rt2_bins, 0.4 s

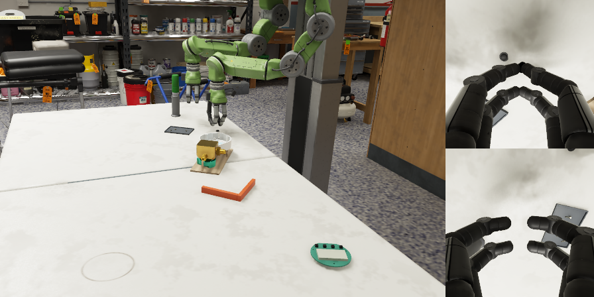R 407 -165 862, -1 0 -100, 35 93 0, 18, tips 18 -17 130, 18 17 130, -18 17 131, -18 -17 131. L 352 -5 813, 0 0 -100, -8 100 0, 1, tips 18 9 146, 18 -7 145, -18 -5 145, -18 6 146. Base. Camera 949 1574 1355, -35 -86 -37, -93 36 3

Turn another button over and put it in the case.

0 128 128 128 128 128 128 219 128 128 128 128 128 128 128 128 128 128 128 128 139 156 140 129 128 234 255 128 128 128 128 128 128 128 128 128 128 128 128 128 128 128
